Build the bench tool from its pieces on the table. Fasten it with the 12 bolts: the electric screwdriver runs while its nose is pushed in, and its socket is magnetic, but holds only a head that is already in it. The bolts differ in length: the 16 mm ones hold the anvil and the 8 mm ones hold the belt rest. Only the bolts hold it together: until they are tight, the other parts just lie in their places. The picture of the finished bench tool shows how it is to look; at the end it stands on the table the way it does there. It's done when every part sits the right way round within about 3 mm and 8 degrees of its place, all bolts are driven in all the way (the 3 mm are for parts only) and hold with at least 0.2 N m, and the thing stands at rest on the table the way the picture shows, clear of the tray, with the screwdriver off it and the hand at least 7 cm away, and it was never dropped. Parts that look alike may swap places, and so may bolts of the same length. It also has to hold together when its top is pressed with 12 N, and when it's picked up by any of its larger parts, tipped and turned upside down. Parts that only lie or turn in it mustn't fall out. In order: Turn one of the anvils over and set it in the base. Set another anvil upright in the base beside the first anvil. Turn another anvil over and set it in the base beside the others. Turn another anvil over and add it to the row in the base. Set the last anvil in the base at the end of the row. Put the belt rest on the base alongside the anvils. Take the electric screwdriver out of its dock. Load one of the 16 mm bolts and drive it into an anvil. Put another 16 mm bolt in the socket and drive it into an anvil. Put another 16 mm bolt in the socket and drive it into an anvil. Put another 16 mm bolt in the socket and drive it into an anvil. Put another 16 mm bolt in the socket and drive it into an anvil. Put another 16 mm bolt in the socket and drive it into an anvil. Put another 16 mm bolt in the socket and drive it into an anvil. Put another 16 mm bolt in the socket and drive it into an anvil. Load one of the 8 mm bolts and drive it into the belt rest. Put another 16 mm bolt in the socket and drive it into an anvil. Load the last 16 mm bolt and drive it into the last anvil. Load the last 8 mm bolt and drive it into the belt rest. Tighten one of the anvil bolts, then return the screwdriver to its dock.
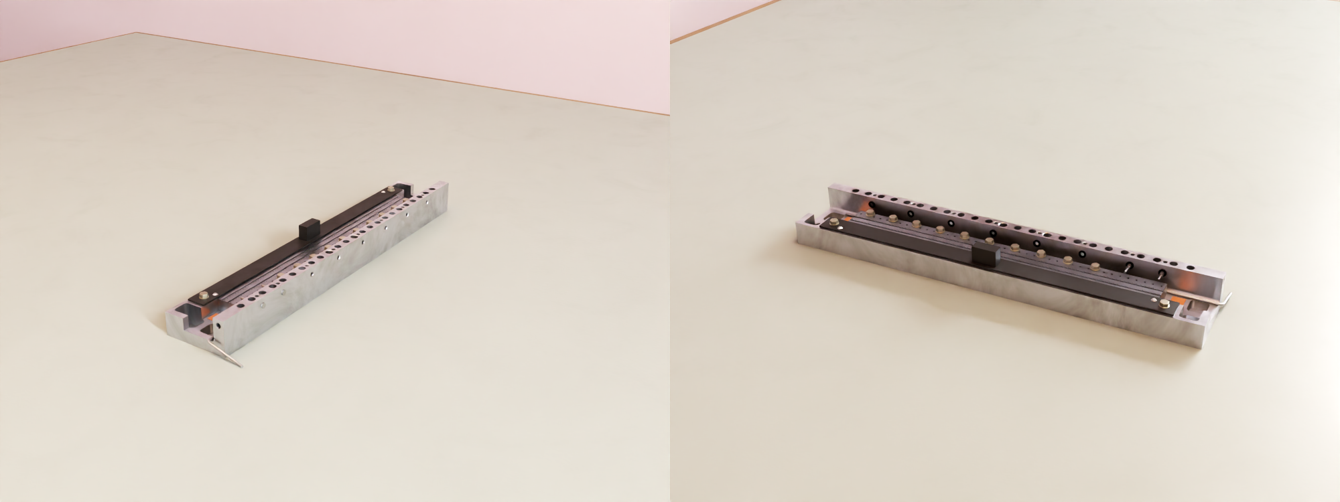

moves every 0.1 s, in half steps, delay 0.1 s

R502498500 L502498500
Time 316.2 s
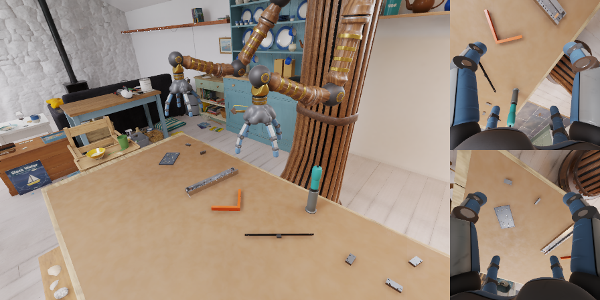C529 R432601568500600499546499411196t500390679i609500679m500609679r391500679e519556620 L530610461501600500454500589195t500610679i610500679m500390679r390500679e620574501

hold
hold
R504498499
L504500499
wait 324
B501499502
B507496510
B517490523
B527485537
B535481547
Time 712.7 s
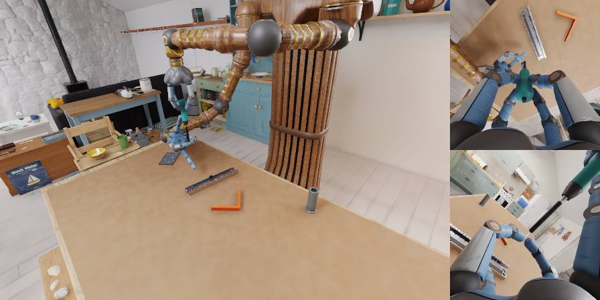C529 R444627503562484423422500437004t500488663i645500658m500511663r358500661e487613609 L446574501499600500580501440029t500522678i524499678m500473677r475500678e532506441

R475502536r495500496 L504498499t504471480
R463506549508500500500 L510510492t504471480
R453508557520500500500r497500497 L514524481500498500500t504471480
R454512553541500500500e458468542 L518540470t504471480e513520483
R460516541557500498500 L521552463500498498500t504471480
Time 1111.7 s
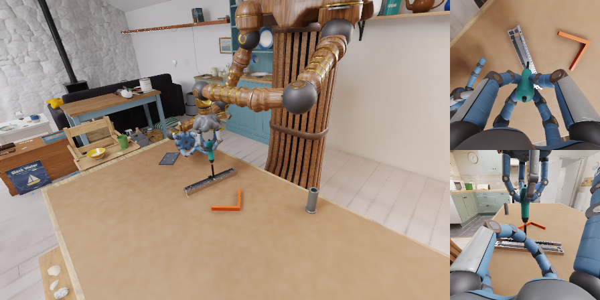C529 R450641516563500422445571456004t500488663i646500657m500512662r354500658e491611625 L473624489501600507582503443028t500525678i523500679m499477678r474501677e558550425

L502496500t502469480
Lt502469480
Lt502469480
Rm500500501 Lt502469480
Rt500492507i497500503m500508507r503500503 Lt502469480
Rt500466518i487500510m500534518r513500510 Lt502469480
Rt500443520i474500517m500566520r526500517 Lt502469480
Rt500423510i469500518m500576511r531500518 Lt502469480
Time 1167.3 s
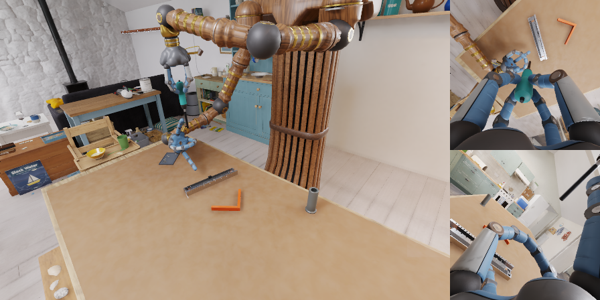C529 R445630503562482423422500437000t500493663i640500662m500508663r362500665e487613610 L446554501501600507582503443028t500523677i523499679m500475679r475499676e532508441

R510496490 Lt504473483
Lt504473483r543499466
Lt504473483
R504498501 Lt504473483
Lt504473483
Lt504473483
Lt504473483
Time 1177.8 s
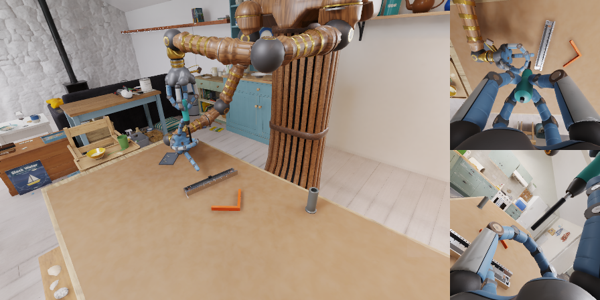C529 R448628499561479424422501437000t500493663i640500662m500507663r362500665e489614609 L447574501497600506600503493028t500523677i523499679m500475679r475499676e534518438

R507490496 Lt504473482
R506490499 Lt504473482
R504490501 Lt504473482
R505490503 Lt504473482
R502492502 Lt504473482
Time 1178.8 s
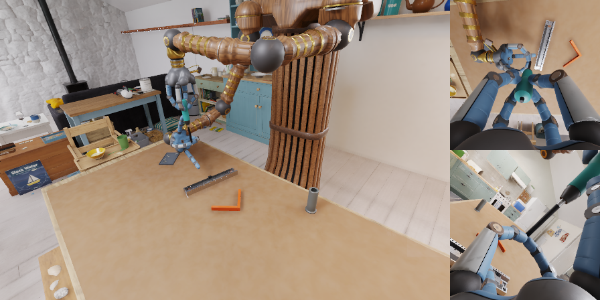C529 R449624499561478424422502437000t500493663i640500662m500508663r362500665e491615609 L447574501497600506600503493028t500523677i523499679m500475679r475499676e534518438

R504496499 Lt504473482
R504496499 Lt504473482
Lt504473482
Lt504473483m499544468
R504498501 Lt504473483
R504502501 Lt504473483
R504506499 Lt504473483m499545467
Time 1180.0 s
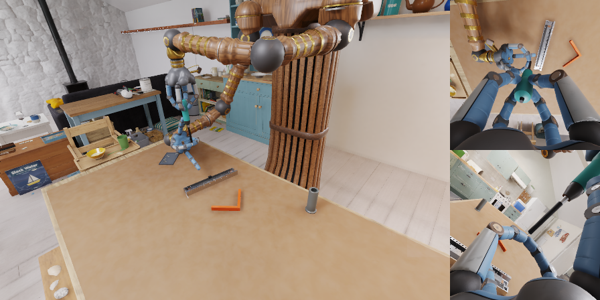C529 R449626499561477424422502437000t500492664i640500662m501508663r362500665e491615608 L447574501497600506600503493028t500523677i523499679m500475679r475499676e534518438

Lt504473483
Lt504473483
Lt504473483
Lt504473483
Lt504473483
Lt504473483
Lt504473483
Lt504473483
Lt504473483
Lt504473483
Lt504473483
Lt504473483
Lt504473483
Lt504473483
Lt505473483
Lt505473483
Lt505473483
Lt505473483
Lt505473483
Lt505473483
Lt505473483
Lt505473483
Lt505473483
Lt505473483i458499470
Lt505473483
Lt505473483
Lt505473482
Lt505473482
Lt505473483
Lt505473483
Lt505473483
Lt505473483
Lt505473483
Lt505473483
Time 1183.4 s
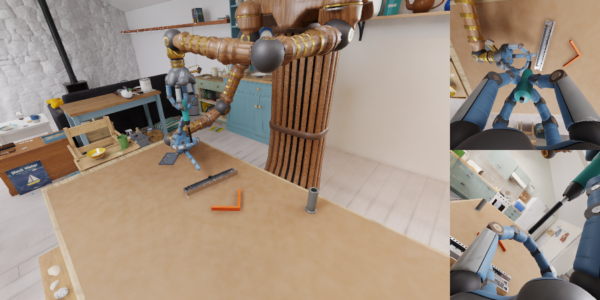C529 R449626499561477424422502437000t500492664i640500662m501508663r362500665e491615608 L447574501497600506600503493028t500523677i523499679m500475679r475499676e534518438

Lt505473483
Lt505473483
Lt505473483
Lt505473483
Lt505473483
Lt505473483
Lt505473483
Rm500499499 Lt505473483r541499469
Rt500500499r498500499 Lt505473483
Rt500499500m500501500r499500500 Lt505473483
Lt505473483
Rt500498500m500503500 Lt505473483
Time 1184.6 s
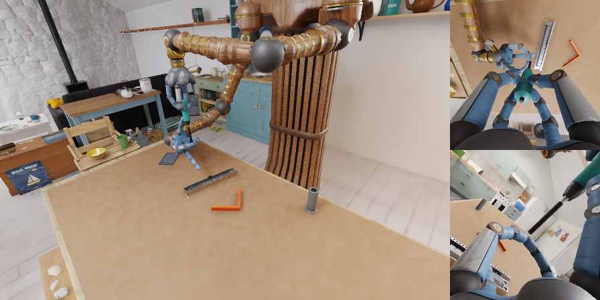C529 R449626499561477424422502437000t500492663i640500662m501508663r361500664e491615608 L447574501497600506600503493028t500523677i523498679m500475679r475499676e534518438

Rt500496500m500504500 Lt505473483
Lt505473483
Rt500498500i503500498r495500496 Lt505473483
R502498502i504500497r493500494 Lt505473483
R499500506i504500497r494500495 Lt505473483
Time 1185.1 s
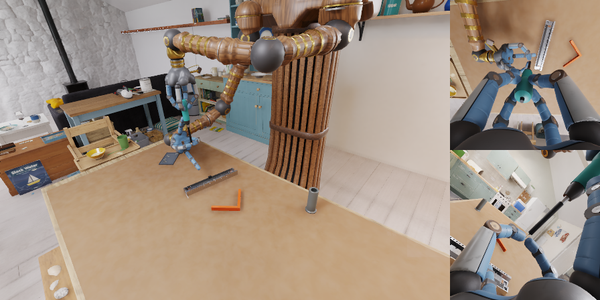C529 R449626499561477424422502437004t500488663i641500661m501512663r362500665e491615608 L446574501497600506600503493028t500523677i523499679m500475679r475499676e534518438

R496502509i503500498r495500496 Lt505473483
R492504512 Lt505473483
R491504516i501500499r497500497 Lt505473483
R485504526 Lt505473483
R479504535502500500500r497500497e472484512 L506498499t505473483
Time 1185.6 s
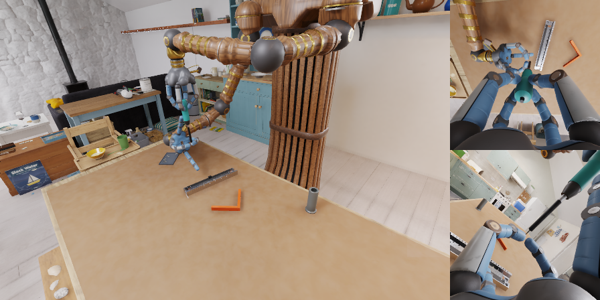C529 R447627501561477424422502437005t500488663i646500658m501512663r357500660e489614609 L446574501497600506600503493028t500523677i523499679m500475679r475499676e534518438

R484510542512496491500i503500497r496500496 L515508495500506500500t505473483
R498518547526494480500 L527522490500514502500t505473483
R518524539541492473500 L540538485502524502500t505473483
R532526528548490467500 L550548483502530502500t505473483
R538524523546492468500r497500497e524506526 L559556481504534501500t505473483
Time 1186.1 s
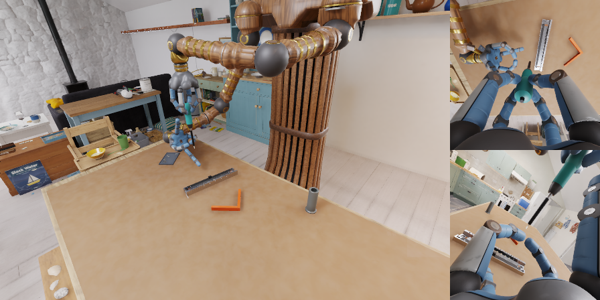C529 R444632512561484422426524437005t500488663i643500660m501512663r357500660e490613615 L451580499497600507598504483028t500523677i523499679m500475679r475499676e538522434

R535524521543494470500 L563562478504538501500t505473483
R528522518538494476500 L563566478502540502500t505473483
R526518515530496479500 L561566481502538502500t505473483i457500469e548540467
R521512510521498485500r497500497 L555564482502528502500t505473483
R514506507514498491500e498496509 L550562485502516502500t505473483i458499470
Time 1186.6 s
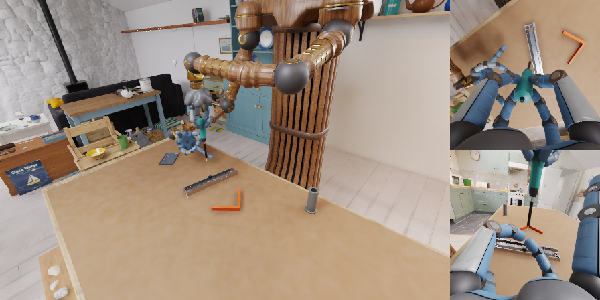C529 R452639517562497422441565451005t500488663i643500660m501512663r358500661e499616620 L467598494498599511586507450028t500523677i523499679m500475679r475499676e552534424

R509502504509498494500 L540554487502508500500t505473483
Rr497500497 L531546491t505473483
L520538496t505473483i457500469
Rr497500497 L513530495t505473483
Rr497500497 L509528496t505473483e506510501
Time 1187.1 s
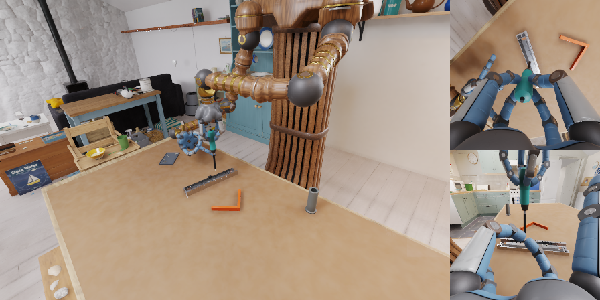C529 R454641518563500422445571456005t500488663i643500660m501512663r360500663e500616621 L476613491499599512582508443028t500523677i523499679m500475679r475499676e561544420

Rr494500495 L506528499t505473483i458499470
L502522500t505473483
Rr493500493 L502514500t505473483
Rr497500497 L502504500t505473483
Rr498500498 Lt505473483
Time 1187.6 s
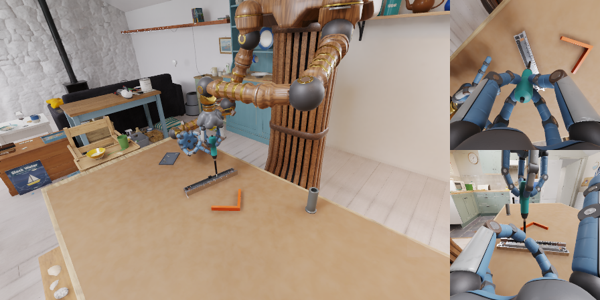C529 R454641518563500422445571456005t500488663i643500660m501512663r356500659e499616621 L477620491499599512582508443028t500523677i523499679m500475679r475499676e562547421

Lt505473483
Rr495500496 Lt505473483
Lt505473483
Rr498500498 Lt505473483
Lt505473483
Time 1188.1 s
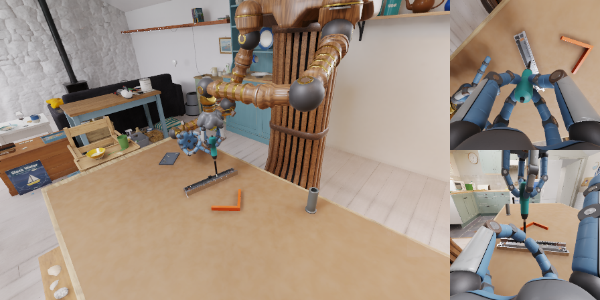C529 R454641518563500422445571456005t500488663i643500660m501512663r354500657e499616621 L477621491499599512582508443028t500523677i523499679m500475679r475499676e562547421

Lt505473483
Lt505473483
Lt505473483
Lt505473483
Lt505473483
Lt505473483
Lt505473483
Lt505473483
Lt505473483
Lt505473483
Lt505473483
Lt505473483
Lt505473483
Lt505473482i458500469
Lt505473482
Lt505473483
Lt505473483i458500470
Lt505473483
Lt505473483
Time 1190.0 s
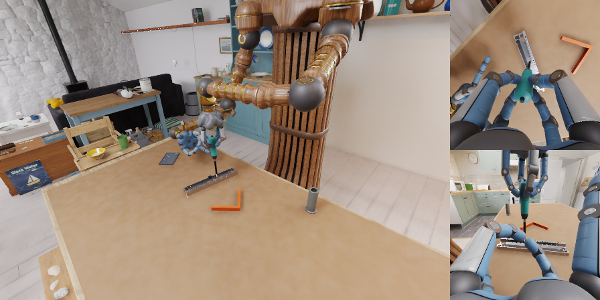C529 R454641518563500422445571456005t500488663i643500660m501512663r354500657e499616621 L477621491499599512582508443028t500523677i523499679m500475679r475499676e562547421

Lt505473483
Lt505473483
Lt505473483
Lt505473483
Lt505473482
Lt505473482
Lt505473483
L502498500t505473483
L504502499t505473483
L504506499t505473482
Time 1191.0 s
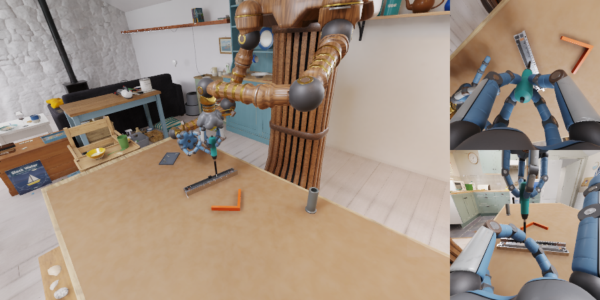C529 R454641518563500422445571456005t500488663i643500660m501512663r354500657e499616621 L477621491499599512582508443028t500523677i523499679m500475679r475499676e562547421

L502506500t505473482
L502504500t505473483
L504502499t505473483
L504502499t505473483
Lt505473482
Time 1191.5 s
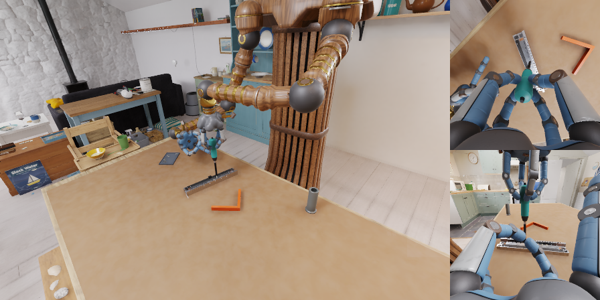C529 R454641518563500422445571456005t500488663i643500660m501512663r354500657e499616621 L477623490499599512582508443028t500523677i523499679m500475679r475499676e562548421

L504500501t505473482
L504500499t505473483
L504502499t505473483
Lt505473483
L504500501t505473482
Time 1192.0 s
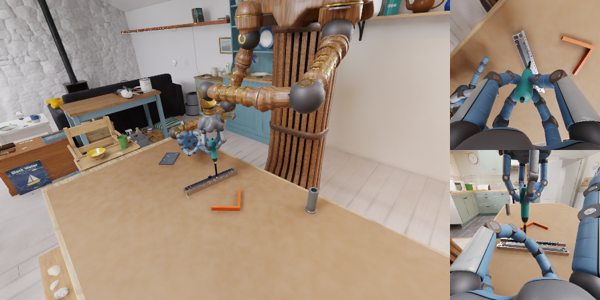C529 R454641518563500422445571456005t500488663i643500660m501512663r354500657e499616621 L477624490499599512582508443028t500523677i523499679m500475679r475499676e563549421

Lt505473482
Lt505473482
Lt505473482
Lt505473482
Lt505473482
Rr501500501 L502496500t505473482m500545467
Rt500486509i498500501m499514509r506500505 Lt505473482
Rt500459518i486500510m499541518r518500513 Lt505473482i458499470
Rt500431518i476500515m500571518r529500518 Lt505473482
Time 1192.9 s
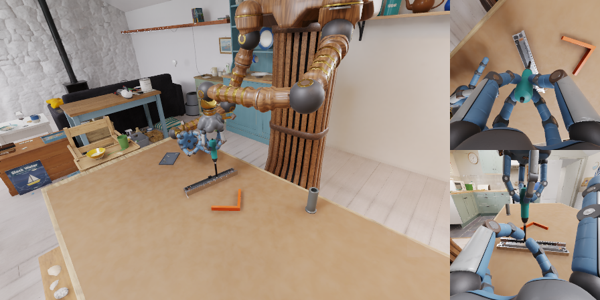C529 R454641518563500422445571456010t500485666i642500661m500515665r355500659e499616621 L477624490499599512582508443028t500523677i523499679m500475679r475499676e563549421

Rt500430508i479500511m500582506r529500516 Lt505473482
Rt500446497i488500505m500560497r520500509 Lt505473482
Rt500469494i491500501r510500504 Lt505473482m499545467
Rm500510497 Lt505473482
Rt500495499 Lt505473483
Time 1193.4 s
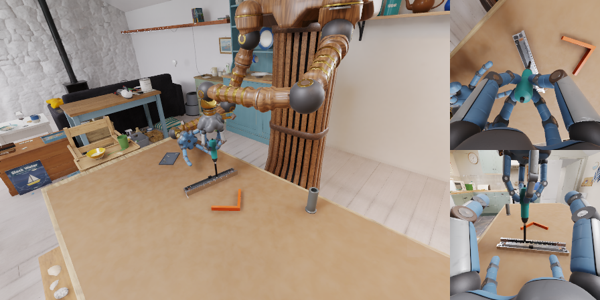C529 R454641518563500422445571456196t500393679i611500679m500608679r390500678e499616621 L477624490499599512582508443028t500523677i523499679m500475679r475499676e563549421

Lt505473483
Lt505473483
Lt505473482
Lt505473482
Lt505473482
Lt505473482
Lt505473483
Rt500505500i495500500m500496500r504500500 Lt505473483
R506498499t500506500m500495500r505500500 Lt505473482
R507498496t500505500i494500500r505500500 Lt505473482
R510498492t500503500i494500500m500496500r505500500 Lt505473482
R512498489t500506500i494500500m500493500r508500500 Lt505473482
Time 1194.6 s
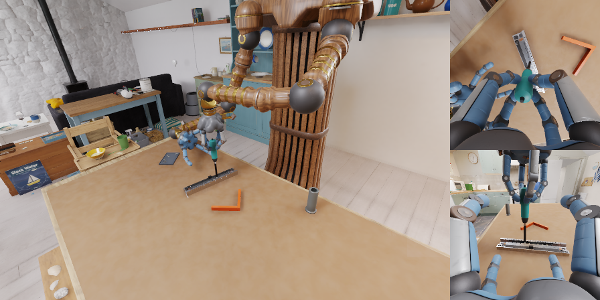C529 R454641518563500422445571456189t500396679i603500679m500604679r396500679e500616621 L477624490499599512582508443028t500523677i523499679m500475679r475499676e563549421

R516498486t500510500i495500500m500490500r505500500 Lt505473483
R517498484t500509500i492500500m500489500r506500500 Lt505473483
R517498484t500507500i489500500m500490500r509500500 Lt505473482
R515498485t500506500i488500500m500489500r511500500 Lt505473482
R517498484t500506500i489500500m500490500r511500500 Lt505473482
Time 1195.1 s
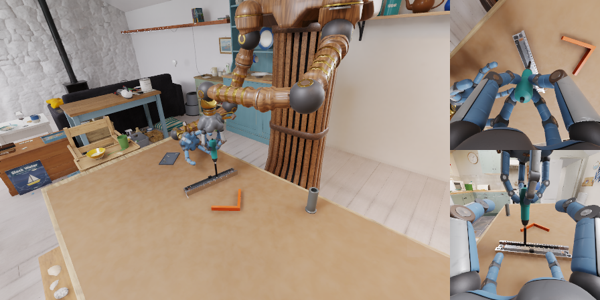C529 R458641514563500422445571456161t500409679i590500679m500589679r408500679e502617619 L477624490499599512582508443028t500523677i523499679m500475679r475499676e563549421

R517498484t500506500m500489500r511500500 Lt505473483
R517498484t500506500i494500500m500490500r512500500 Lt505473483
R517498482t500507500i492500500m500494500r512500500 Lt505473482
R517500482t500508500i488500500m500492500r512500500 Lt505473482
R515500485t500509500i488500500m500493500r512500500 Lt505473482
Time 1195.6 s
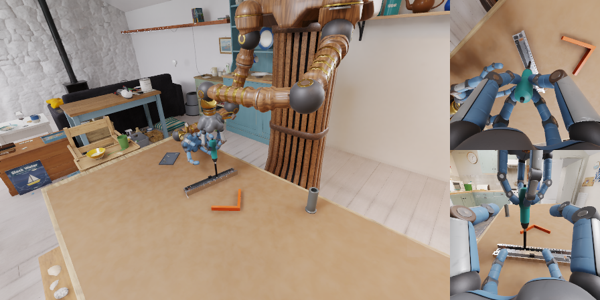C529 R462641509563500422445571456137t500419679i577500679m500575679r426500679e505619616 L477624490499599512582508443028t500523677i523499679m500475679r475499676e563549421

R515498485t500509500i488500500m500489500r511500500e496502499 Lt505473483
R517498484t500508500i488500500m500488500r506500500 Lt505473483
R515498485t500510500i488500500m500488500r505500500 Lt505473482
R517498484t500512500i488500500m500488500r508500500 Lt505473482
R519498482t500512500i489500500m500488500r512500500 Lt505473482
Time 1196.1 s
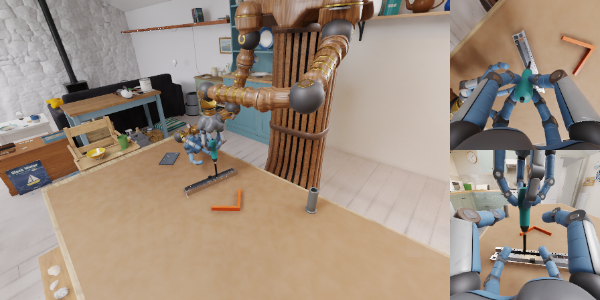C529 R465641504563500422445571456107t500434679i559500679m500560679r438500679e507620615 L477624490499599512582508443028t500523677i523499679m500475679r475499676e563549421

R519498482t500512500i488500500m500488500r512500500 Lt505473483
R519498482t500513500i495500500m500494500r512500500 Lt505473483
R520498479t500513500i495500500m500494500r506500500 Lt505473482
R525498474t500506500i496500500m500496500r506500500 Lt505473482
R530498469t500501499i498500499m500497499r503500499 Lt505473482
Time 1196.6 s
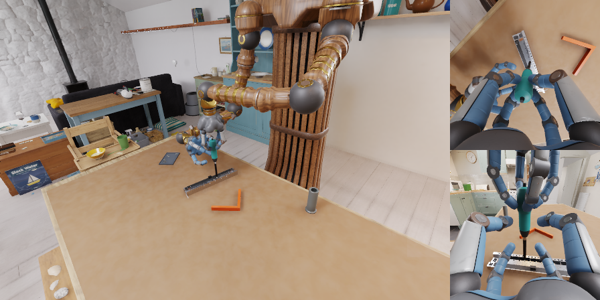C529 R470641499563500422445571456073t500454679i547500679m500546679r453500679e510621612 L477624490499599512582508443028t500523677i523499679m500475679r475499676e563549421

R530498469t500501499i497500499m500496499r504500499 Lt505473483
R527496472e502502491 Lt505473483
R520498479t500502500i499500500 Lt505473482
R514498489 Lt505473482
R509498496 Lt505473482
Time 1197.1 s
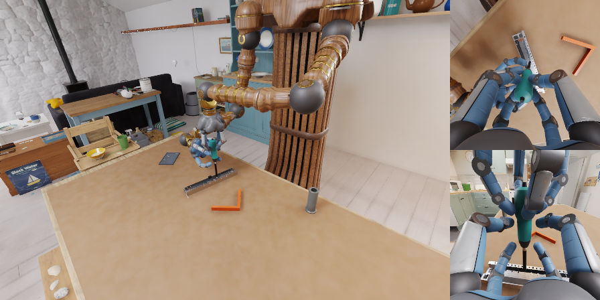C529 R476641491563500422445571456067t500456678i544500678m500542678r457500678e513622608 L477624490499599512582508443028t500523677i523499679m500475679r475499676e563549421

Lt505473483
Ri500500501m500502501r499500501 Lt505473483
Lt505473482
Lt505473482
Rt500502500i498500500m500497500r503500500 Lt505473482
Rt500504501i495500500m500494500r506500500 Lt505473483
Lt505473483
Rt500505500i495500500m500494500r506500500 Lt505473482
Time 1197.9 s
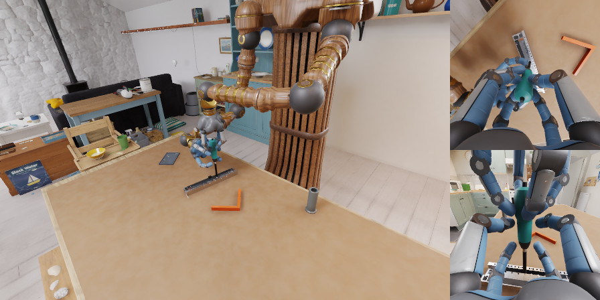C529 R476641491563500422445571456064t500458679i542500679m500541679r459500679e514622608 L477624490499599512582508443028t500523677i523499679m500475679r475499676e563549421

Rt500506500i495500500m500494500r506500500 Lt505473482
Rt500506500i495500500m500494500r506500500 Lt505473482
Rt500505500i495500500m500494500r506500500 Lt505473483
Rt500506500i495500500m500494500r506500500 Lt505473483
Rt500501500i495500500m500494500r506500500 Lt505473482i458499469
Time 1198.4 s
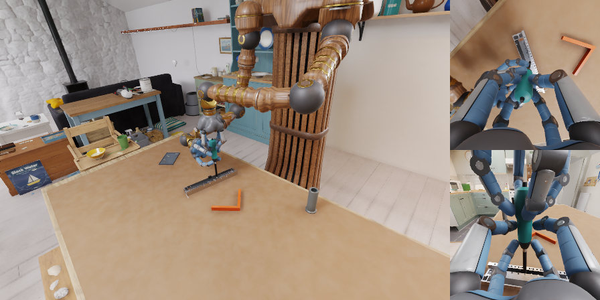C529 R476641491563500422445571456047t500466679i535500679m500532679r468500679e514622608 L477624490499599512582508443028t500523677i523499679m500475679r475499676e563549421

Ri498500500m500494500r506500500 Lt505473482
Rt500508497i491499497m500491496r509500496 Lt505473482
Rt500522490i474499486m500475485r526500485 Lt505473483i458499470
Rt500532482i460499474m500461472r540501472 Lt505473482
Rt500533480i457499470m499457469r543501469 Lt505473482
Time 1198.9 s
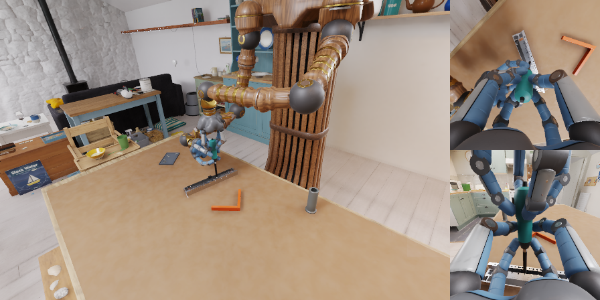C529 R476641491563500422445571456038t500469679i530501678m501526678r474499678e514622608 L477624490499599512582508443028t500523677i523499679m500475679r475499676e563549421

Ri458498472r541501470 Lt505473482m499544468
Rm497459471 Lt505473482
Ri459497473r540502471 Lt505473483i459499471
Lt505473482
R501498504500500500500 Lt505473482i458499470r540500469
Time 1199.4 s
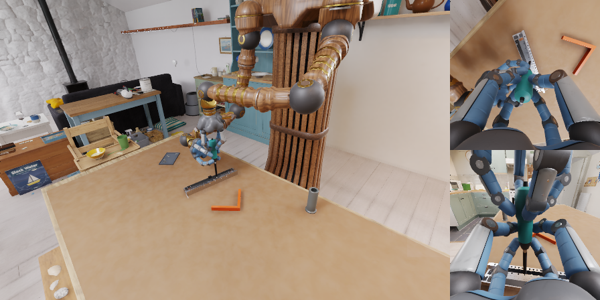C529 R476641491563500422445571455035t500471678i529502677m502526678r475499678e514622607 L477624490499599512582508443028t500523677i523499679m500475679r475499676e563549421

Lt505473482
Ri459496473r541503471 Lt505473482
L504498499t505473482m499545467
Rm496459471 Lt505473482
L504500499t505473483i459499471m499544468
R501502504i460495473 L504502499t505473482
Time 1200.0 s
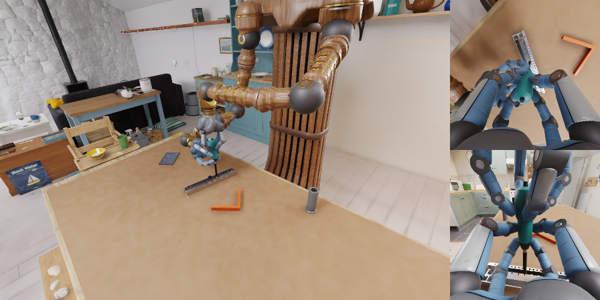C529 R476641491563500423445571455035t500471678i529502677m501526678r475499678e514622608 L477624490499599513582508443028t500523677i523499679m500475679r475499676e563549421

R501504504 L504504499t505473482
R501504504 L504506499t505473482i458499470
R501504504r541504471 L504504499t505473482
R501504504i460494473 L504504499t505473483i459499471
R501504504 L504504499t505473483
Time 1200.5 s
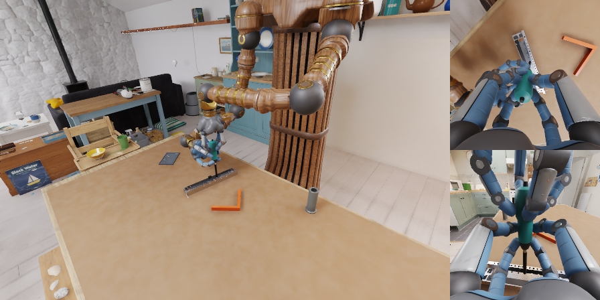C529 R477643491563500423445571455035t500471678i529502677m501526678r475499678e514622607 L477626490499599513582508443028t500523677i523499679m500475679r475499676e563550422

R501506504m495459471 Lt505473483
R501506504 Lt505473483
R499506504 L502502500t505473483
R499506504 L502502500t505473483
Ri459494473m494459471r540505471 L504502499t505473483
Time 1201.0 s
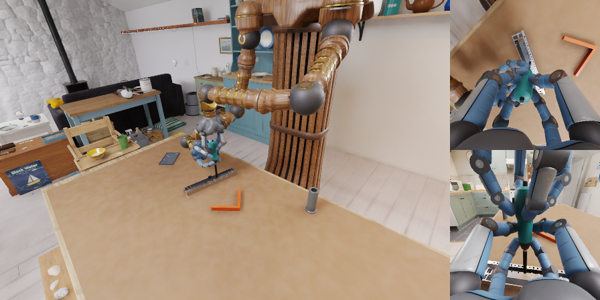C529 R477644491563499423446571455035t500471678i529501677m502525678r475499678e513622607 L477627490499599512582508443028t500523677i523499679m500475679r475499676e563551422

R501504504 Lt505473483
L504502499t505473483
R499504504 Lt505473483i459498471
Ri459493473 L502502500t505473483m498544468r540501470
R499504504 Lt505473483
